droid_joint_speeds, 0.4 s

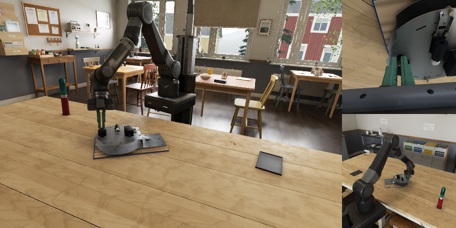R joints -4 53 76 32 36 -69, 670 53 846, 29 33 -90, -76 65 -1, 6. Torso joints 463. Base. Camera 1221 768 1227, -80 -50 -34, -55 83 5

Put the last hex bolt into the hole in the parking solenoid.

[0.00, 0.01, 0.00, 0.00, -0.01, 0.00, 0.97, 0.000, 0.000, 0.000, 0.000]
